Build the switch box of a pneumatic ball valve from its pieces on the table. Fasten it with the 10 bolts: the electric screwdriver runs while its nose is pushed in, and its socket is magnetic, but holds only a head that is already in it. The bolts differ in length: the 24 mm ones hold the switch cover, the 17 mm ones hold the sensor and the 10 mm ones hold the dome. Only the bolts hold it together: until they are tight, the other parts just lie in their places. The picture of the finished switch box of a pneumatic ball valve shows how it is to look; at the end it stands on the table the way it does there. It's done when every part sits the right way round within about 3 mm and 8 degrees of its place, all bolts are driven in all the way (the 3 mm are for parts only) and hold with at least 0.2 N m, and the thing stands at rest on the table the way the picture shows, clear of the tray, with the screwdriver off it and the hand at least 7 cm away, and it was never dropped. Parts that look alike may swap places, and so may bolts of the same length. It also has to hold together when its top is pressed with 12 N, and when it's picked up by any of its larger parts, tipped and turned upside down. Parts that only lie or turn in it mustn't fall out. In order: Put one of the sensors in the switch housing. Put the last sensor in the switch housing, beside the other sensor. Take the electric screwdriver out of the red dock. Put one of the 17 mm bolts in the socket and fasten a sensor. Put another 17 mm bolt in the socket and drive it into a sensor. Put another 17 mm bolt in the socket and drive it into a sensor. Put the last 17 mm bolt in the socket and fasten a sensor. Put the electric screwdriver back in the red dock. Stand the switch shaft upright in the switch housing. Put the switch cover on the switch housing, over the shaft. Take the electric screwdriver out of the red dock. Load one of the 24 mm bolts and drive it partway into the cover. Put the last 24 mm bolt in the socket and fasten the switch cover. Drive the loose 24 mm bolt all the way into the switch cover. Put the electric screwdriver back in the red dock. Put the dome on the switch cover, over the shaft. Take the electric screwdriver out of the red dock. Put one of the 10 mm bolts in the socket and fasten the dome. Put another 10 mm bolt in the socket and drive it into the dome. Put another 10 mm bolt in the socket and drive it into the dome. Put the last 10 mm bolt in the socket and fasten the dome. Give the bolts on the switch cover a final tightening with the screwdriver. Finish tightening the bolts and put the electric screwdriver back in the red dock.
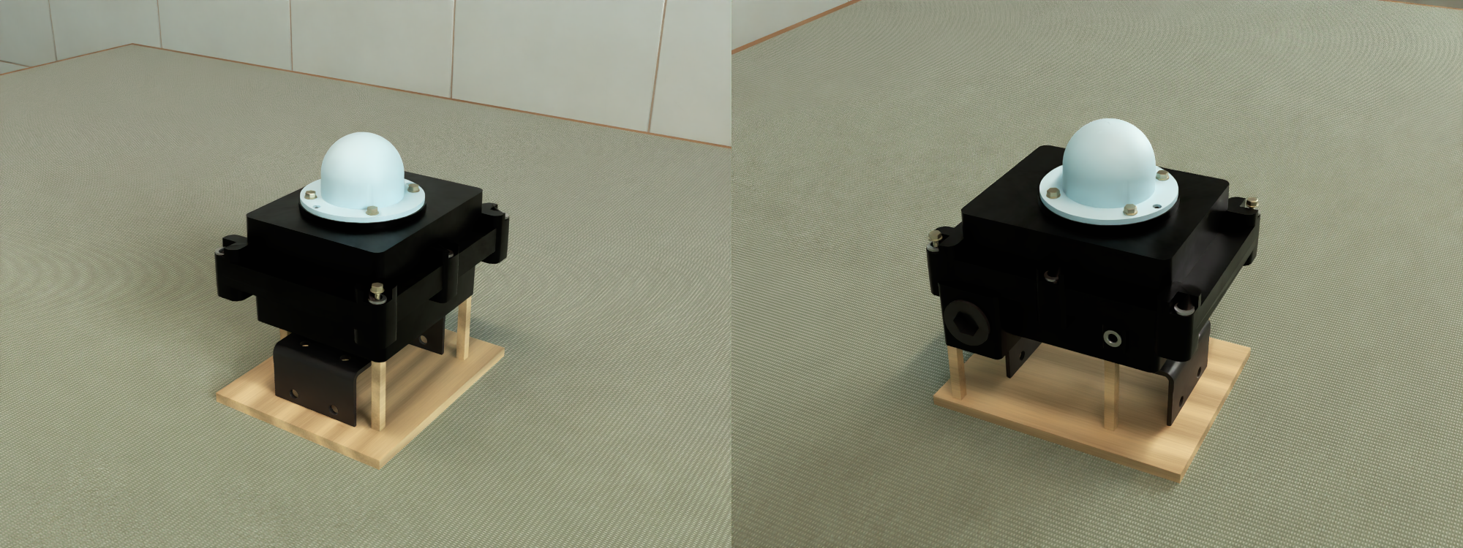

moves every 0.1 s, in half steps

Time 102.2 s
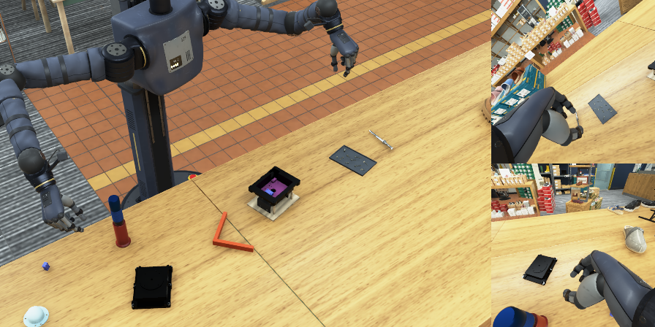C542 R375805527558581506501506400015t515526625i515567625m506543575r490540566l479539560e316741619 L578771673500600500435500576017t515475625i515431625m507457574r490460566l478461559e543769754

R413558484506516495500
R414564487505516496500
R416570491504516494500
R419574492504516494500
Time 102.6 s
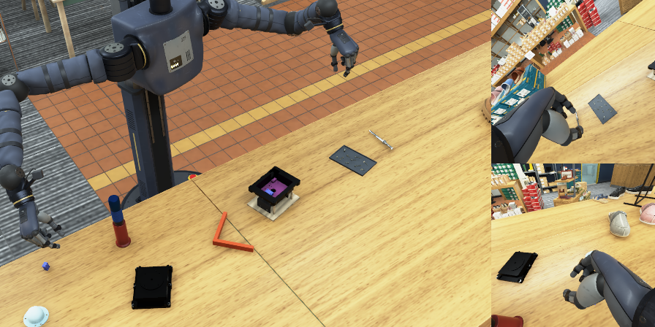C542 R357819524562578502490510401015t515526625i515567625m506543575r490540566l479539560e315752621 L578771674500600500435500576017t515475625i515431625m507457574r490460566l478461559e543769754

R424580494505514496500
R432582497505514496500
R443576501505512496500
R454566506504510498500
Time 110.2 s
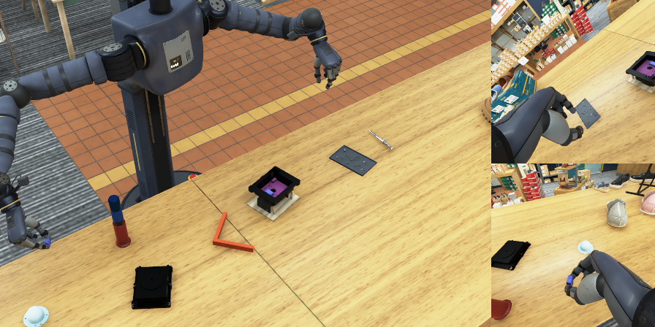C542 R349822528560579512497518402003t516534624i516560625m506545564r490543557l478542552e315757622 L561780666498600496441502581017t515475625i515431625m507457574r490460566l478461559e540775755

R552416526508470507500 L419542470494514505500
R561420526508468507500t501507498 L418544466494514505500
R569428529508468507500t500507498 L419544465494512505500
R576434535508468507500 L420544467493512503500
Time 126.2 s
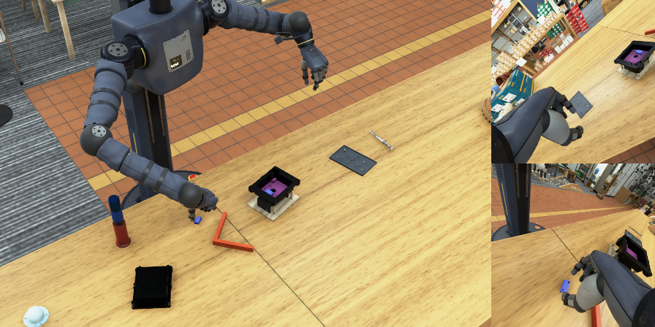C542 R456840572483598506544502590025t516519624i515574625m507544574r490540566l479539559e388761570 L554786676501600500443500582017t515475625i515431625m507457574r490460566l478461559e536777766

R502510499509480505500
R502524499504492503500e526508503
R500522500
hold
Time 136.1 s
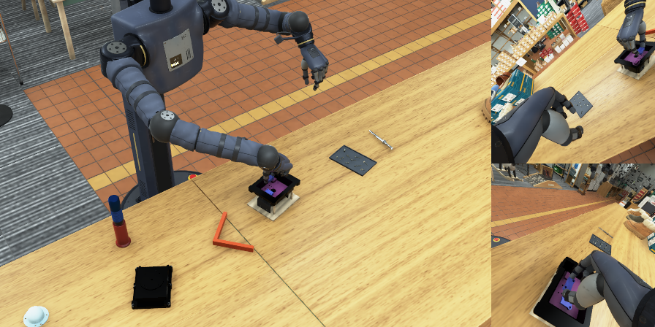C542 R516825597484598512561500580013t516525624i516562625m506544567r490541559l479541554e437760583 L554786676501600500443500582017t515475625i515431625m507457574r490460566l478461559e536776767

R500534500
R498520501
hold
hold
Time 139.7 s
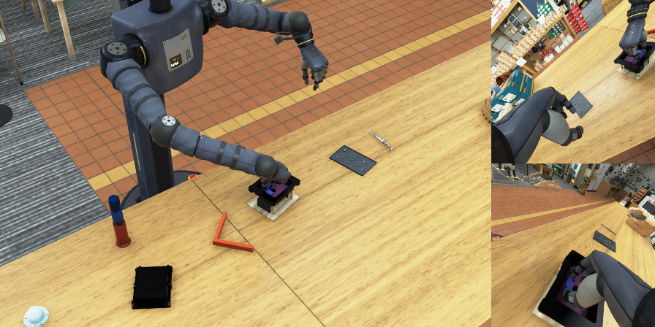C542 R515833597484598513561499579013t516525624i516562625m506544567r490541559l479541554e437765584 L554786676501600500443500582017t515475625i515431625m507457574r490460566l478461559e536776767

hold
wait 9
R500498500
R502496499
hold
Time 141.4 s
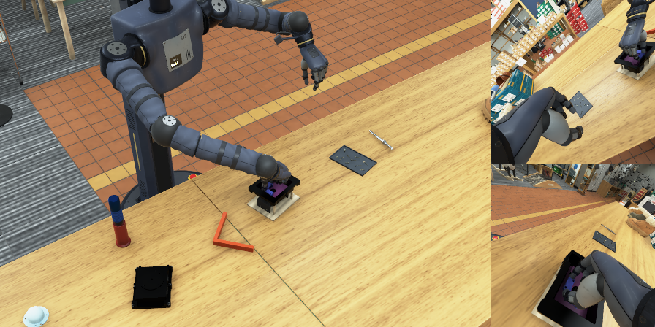C542 R515833597484598513561499579013t516525624i516562625m506544567r490541559l479541554e437765584 L554786676501600500443500582017t515475625i515431625m507457574r490460566l478461559e536776767

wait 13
Rt500504499i500497499
Rt500501500i500499500
Rt500499500i500501500
Rt500497500i500502500
Rt500497500i500503500
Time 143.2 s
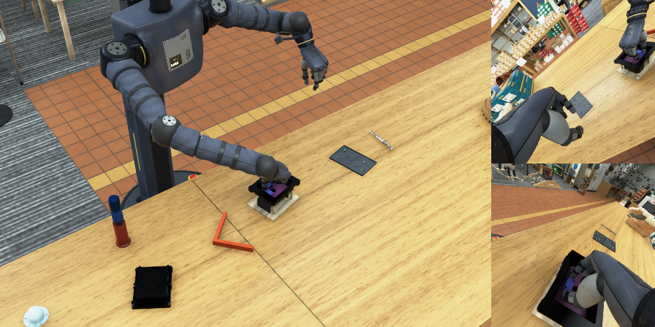C542 R515833597484598513561499579015t516523625i516563625m506544567r490541559l479541554e437765584 L554786676501600500443500582017t515475625i515431625m507457574r490460566l478461559e536776767

R500500500
hold
Ri500503500
R500498500i500504500
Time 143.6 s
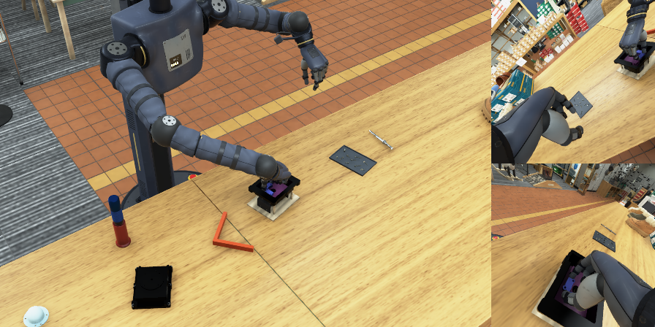C542 R515833597484598513561499579017t516522625i516564625m506544567r490541559l479541554e437765584 L554786676501600500443500582017t515475625i515431625m507457574r490460566l478461559e536776767

R500488500i499504501
R500476500i499504501e496480491
R500468500t499501500i499504500m500500501r500500501l500500501
R500462500t499503500i500501500m500500504r500499504l500499503
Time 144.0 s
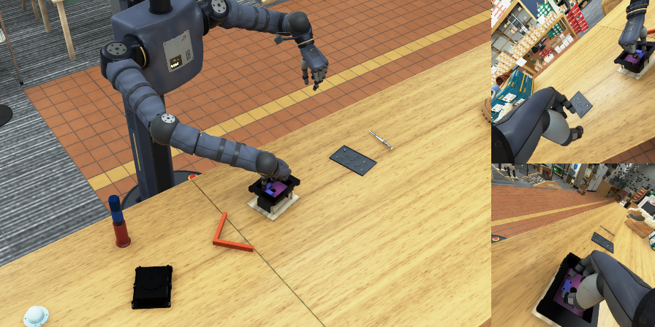C542 R515828596484598513561499579019t516521625i515568626m506544567r490541559l479541554e437762583 L554786676501600500443500582016t515475625i515431625m507456574r490460566l479461559e536777766

R500454500500500500500m500500505r500499505l500499504
R500452500m500500505r500499505l500499504
R499458503m500500502l500499503
R499470503m500500502r500500502
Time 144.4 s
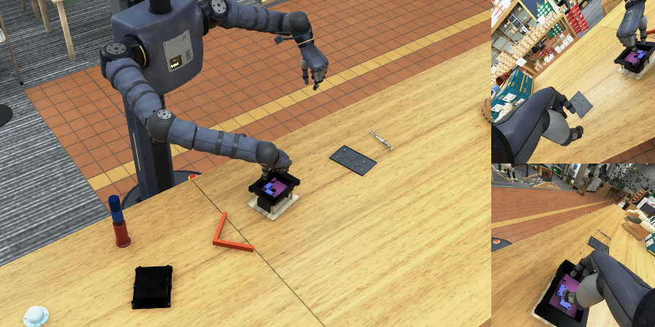C542 R515819597484598513561499579017t515524625i515569626m506543573r490540565l479540559e435757581 L554786676501600500443500582016t515475625i515431625m507456574r490460566l479461559e536777766

hold
hold
Rm500500501
hold
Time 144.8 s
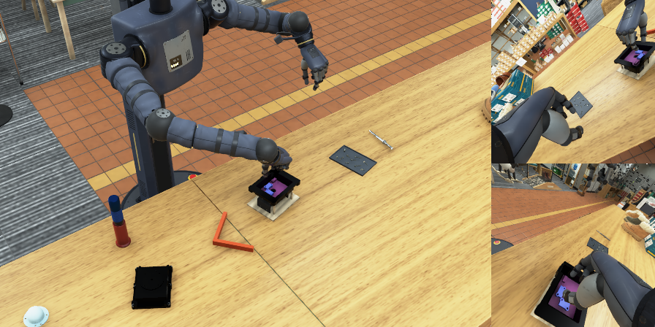C542 R515817597484598513561499579017t515524625i515569626m506543574r490540566l479539559e435756581 L554786676501600500443500582016t515475625i515431625m507456574r490460566l479461559e536777766

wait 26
Li500499500
Lt500507501i500491502
Lt499519502i499479502
Lt500530500i500470499
Lt500530497i500473496
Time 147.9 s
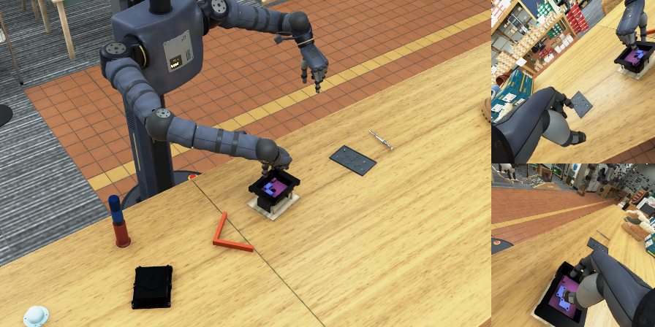C542 R515817597484598513561499579017t515524625i515569626m506543574r490540566l479539559e435756581 L554786676501600500443500582044t514493627i514411627m507456574r490460566l479461559e536777766

hold
hold
hold
Li501499500
hold
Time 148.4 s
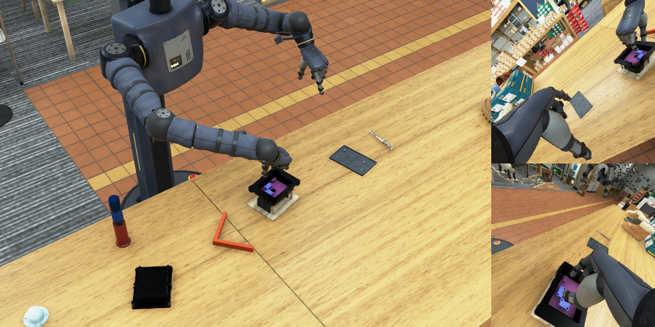C542 R515817597484598513561499579017t515524625i515569626m506543574r490540566l479539559e435756581 L554786676501600500443500582072t515512623i515394623m507456574r490460566l479461559e536777766

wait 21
Rt506503500i500502499m500501501
Rt530516496i502502495m499502507r500501505l500500502
Rt548536484i505508487m498516525r499507519l498501508
Rt545553467i506510483m498527531r497522533l494510519
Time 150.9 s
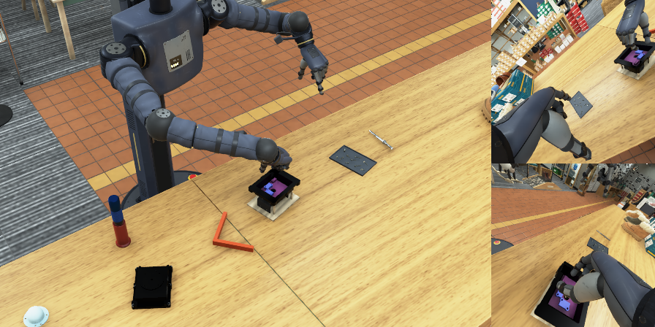C542 R515817597484598513561499579005t545538621i518570620m505546584r490541573l479539562e435756581 L554786676501600500443500582072t515512623i516394623m507456574r490460566l479461559e536777766

Rt518558459i504506486m499532526r497534532l491520526
Rt503538469i503506492r497530520l489522521
Rt499517484m501514505r500518507l493518512
Rt497506495m501509502r500508502l497510504
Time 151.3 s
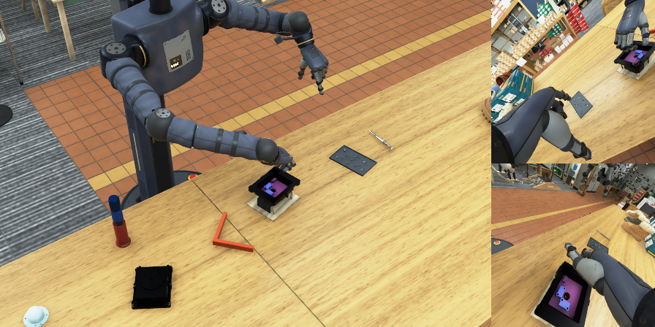C542 R515817597484598513561500579000t567593581i522579606m505578610r486575605l469562589e435756581 L554786676501600500443500582072t515512623i516394623m507456574r490460566l479461559e536777766

Rt497502500m500506501l499506502
Rt497502500
hold
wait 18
R498498501 Lt500496501i499504501
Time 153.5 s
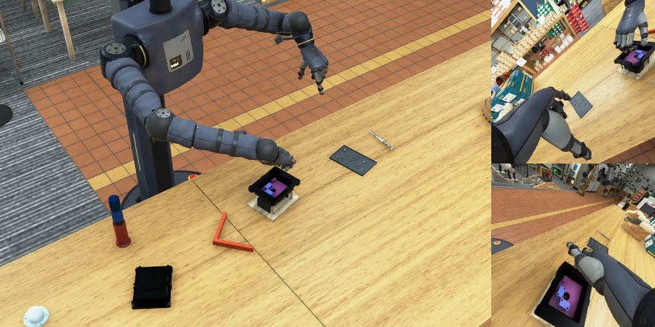C542 R515817597484598513561499579000t565595580i523580605m505584611r487579606l468568591e435756581 L554786676501600500443500582072t515512623i516394623m507456574r490460566l479461559e536777766

R494486496504502498500 L508508494t500485501i499516501
R486470489508508498500e475486485 L520520486499500503500t500484499i499518497
R471450481516514497500 L533534476t500486496i500514494
R456434472522518496500 L546544467497498504500t500489489i501513483
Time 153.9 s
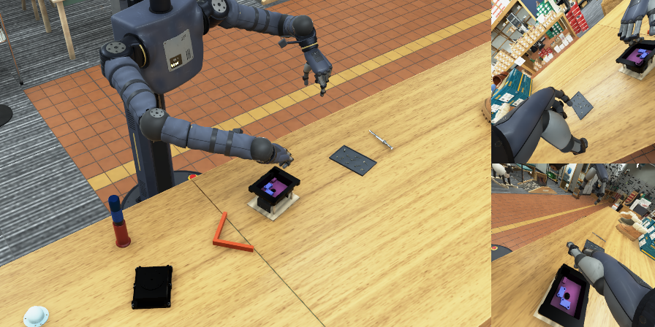C542 R512811595487597520565494576000t565595580i523580605m505584611r487579606l468568591e429754577 L558790673499600500443500582046t515496622i515413621m507456574r490460566l479461559e536778764

R443432463527520496500 L554554459497498504500t501489484i502511486
R435436456530522497500e412492469 L557560457495500504500t501490487i501510490
R431448453531524496500 L559562457495500504500t501488493i501510498
R430456456531524494500 L561562456495500504500t501490498i501512500
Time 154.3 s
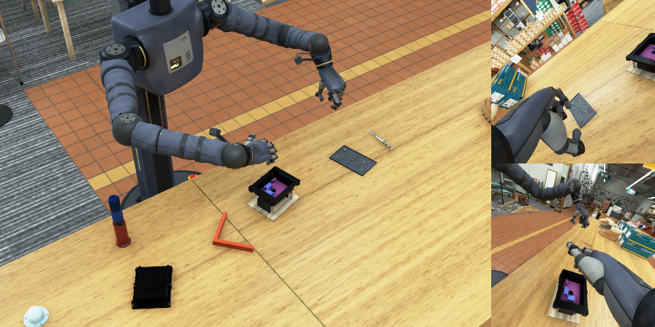C542 R499797587495591541576477561000t565595580i523580605m505584611r487579606l468568591e410753570 L570803664495600497442499582026t516482607i516427608m507456574r490460566l479461559e536785756

R429462458531522494500e410524492 L564562458495500504500t501488499i501512500
R428470459531522496500e415534498 L566564462495498504500i501507500
R428476461530522497500e418536504 L564564463495498503500i501505500
R430482460530522497500e422538508 L559568461495500503500t501495500i501503500
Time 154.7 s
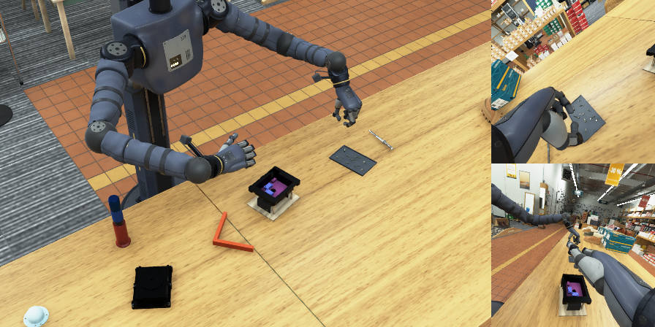C542 R484789578507579560584462540000t565595580i523580605m505584611r487579606l468568591e390759569 L584817655490599494442499581008t517470606i518438608m507456574r490460566l479461559e536788745

R433480461531524494500e426532513 L555570461495500504500i500501500
R431482462531524494500e428528516 L549576464495498504500t500497498i501508497m500500499r500499499l500500499
R428484461530522497500e432524519 L541576470495498503500t501489493i503515491m500500497r500500497l500500497
R425488458530522497500e434522520 L532572474496500502500t502484490i504519488r500500497l501500497
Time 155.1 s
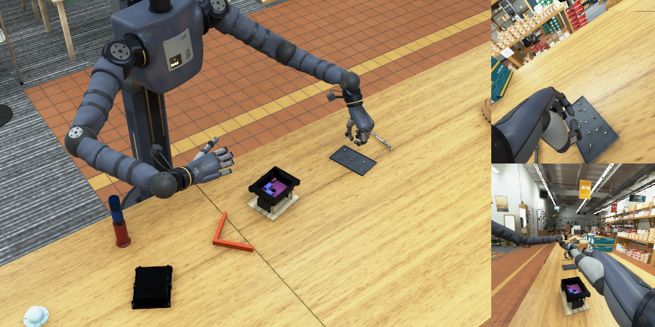C542 R469785570522564574587453515000t565595580i523580605m505584611r487579606l468568591e374765573 L594834647486599491442499581000t518465604i519447605m507456573r490460565l478461558e535789731

R426490455531522494500e436518524 L521558483t500504502i499494503m499500500r500500499l501500500
R427494457531522494500e440514524 L509544496t499504503m500500502r500500502l500500502
R427496463529522495500e443510525 L501526502m500500502
R430498469529522495500 Lt500501502m500500502r500500502l500500502
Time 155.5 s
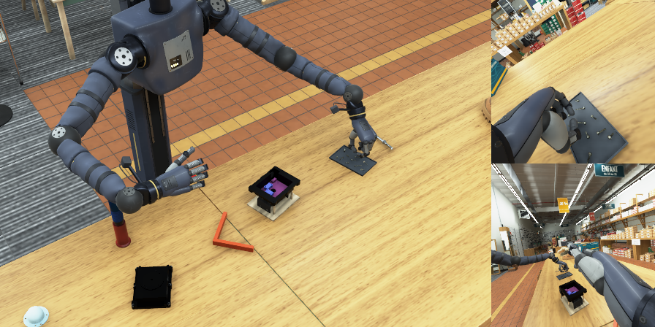C542 R454782561538545581585449488000t565595580i523580605m505584611r487579606l468568591e360768578 L597844645486599491442499582001t518465605i519442607m506457573r490460565l479461559e534790725

R431502466529522495500 L501500502t500500501
R427508462530522497500 L503500501
R424510461530522497500
R422510462531522494500 L502498499
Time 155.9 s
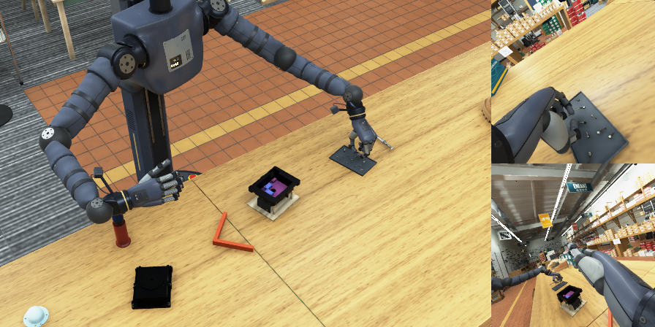C542 R438782553553526581580452463000t565595580i523580605m505584611r487579606l468568591e351776586 L597844646486599491442500581002t518465606i518441608m506457574r490460566l479461560e534790725

R421512464531522494500 L501498502498500501500
R420518467531522494500e480550547 L498498501
R420526471529522495500e488560550 L498500501
R421536473529522495500e497562550
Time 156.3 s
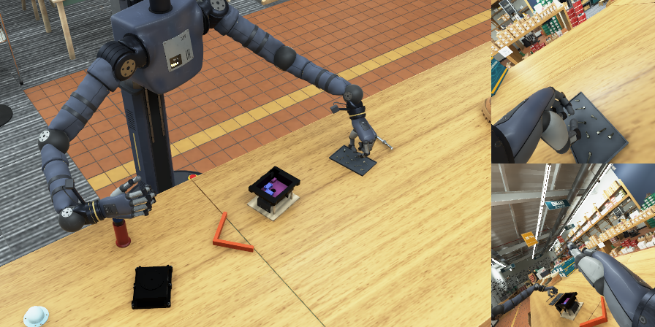C542 R421785545568506573569460440000t565595580i523580605m505584611r487579606l468568591e345787596 L597844646486598490442500581002t518465606i518441608m506457574r490460566l479461560e534790725

R424548474531522494500e507562548
R427562481531522494500e515562546
R438572491528520493500e520562546 L499500498
R454576502524518495500e525556543
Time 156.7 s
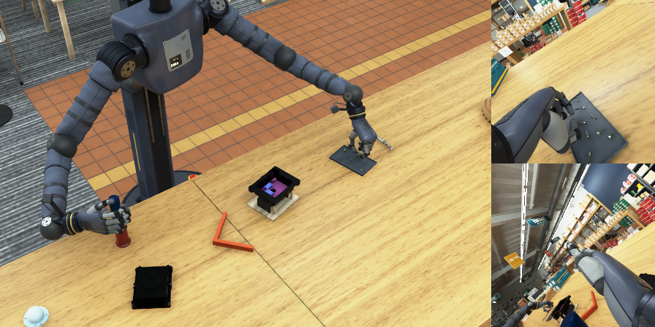C542 R406797540579488560556473422000t565595580i523580605m505584611r487579606l468568591e347800607 L597844646486598490442500581002t518465606i518441608m506457574r490460566l479461560e534790725

R478556519516512497500e520548546
R502522537e511540550
R512502545e508536549 L501500502
R511498541
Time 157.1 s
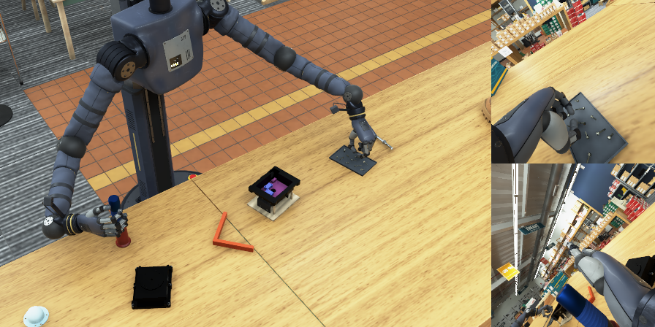C542 R404804546582483555551478417000t565595580i523580605m505584611r487579606l468568591e350809618 L597844645486598490442500581002t518465606i518441608m506457574r490460566l479461560e534790725

R507502528
hold
R501500502
hold
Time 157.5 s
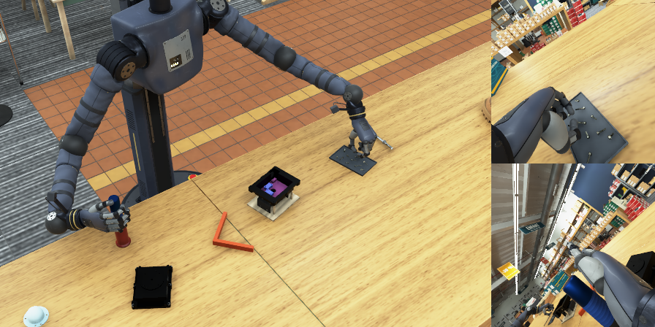C542 R405804550582483555551478417000t565595580i523580605m505584611r487579606l468568591e350811621 L597844645486598490442500581002t518465606i518441608m506457574r490460566l479461560e534790725

hold
hold
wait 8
R500500504
R500500520501500502500
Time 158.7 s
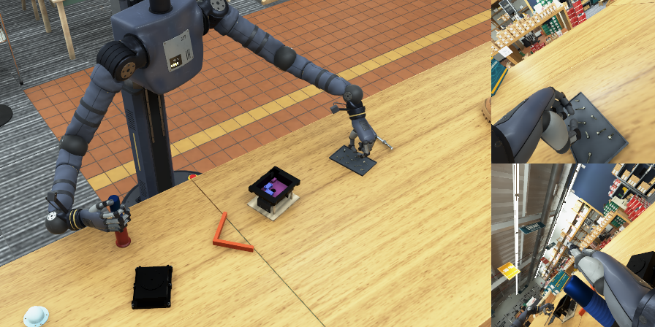C542 R405804550582483555551478417000t565595580i523580605m505584611r487579606l468568591e350811622 L597844646486598490442500581002t518465606i518441608m506457574r490460566l479461560e534790725

R500502533
R498502538
R497502535
R492504526
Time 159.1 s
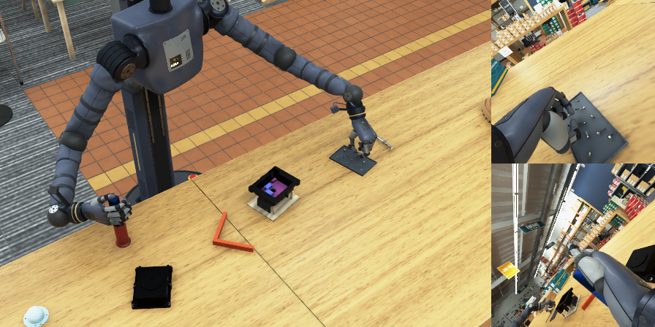C542 R405804558582484555551479417000t565595580i523580605m505584611r487579606l468568591e348812629 L597844646486598490442500581002t518465606i518441608m506457574r490460566l479461560e534790725

R489504519502498499500
R486504513
R487504510
hold
